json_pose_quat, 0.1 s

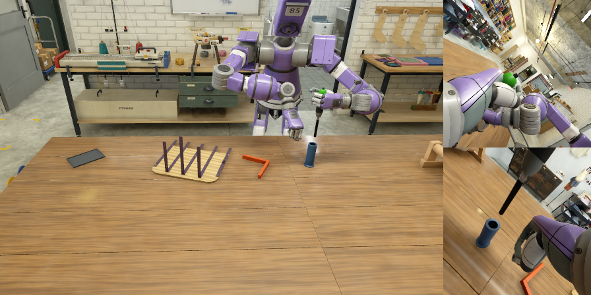R 454 86 884, 0 0 -100, 90 44 0, 0, tips 18 41 106, 19 49 107, 7 45 64, -10 43 57. L 419 118 1098, -47 -88 2, -88 47 -4, 0, tips 35 -65 102, 20 -39 66, 5 -38 66, -10 -36 59. Base. Camera 1706 -23 1547, -85 -15 -50, -18 98 2
{"right": {"position": [0.454, 0.086, 0.884], "rotation": [0.003, 0.527, 0.850, 0.000], "gripper": 0.000, "thumb": [0.018, 0.041, 0.106], "index": [0.019, 0.049, 0.107], "middle": [0.007, 0.045, 0.064], "ring": [-0.010, 0.043, 0.057]}, "left": {"position": [0.419, 0.118, 1.098], "rotation": [0.604, 0.349, -0.607, 0.380], "gripper": 0.000, "thumb": [0.035, -0.065, 0.102], "index": [0.020, -0.039, 0.066], "middle": [0.005, -0.038, 0.066], "ring": [-0.010, -0.036, 0.059]}, "base": [0.000, 0.000, 0.000]}

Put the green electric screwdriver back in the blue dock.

{"right": {"position": [0.455, 0.085, 0.888], "rotation": [0.001, 0.492, 0.871, 0.002], "thumb": [0.020, 0.055, 0.097], "index": [0.023, 0.037, 0.098]}, "left": {"position": [0.419, 0.118, 1.092], "rotation": [0.603, 0.348, -0.610, 0.378], "thumb": [0.034, -0.066, 0.102], "index": [0.021, -0.047, 0.058], "middle": [0.005, -0.046, 0.060], "ring": [-0.011, -0.043, 0.052]}}
